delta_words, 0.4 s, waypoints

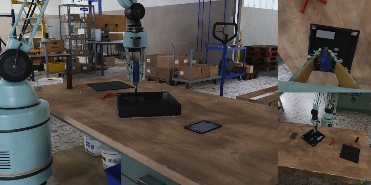R -18 245 1457, 2 100 2, 99 -2 12, 31. Base. Camera 419, 0 22 98, 100 0 0

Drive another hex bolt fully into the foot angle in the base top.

R down 5 away 1 close 31 B500500500
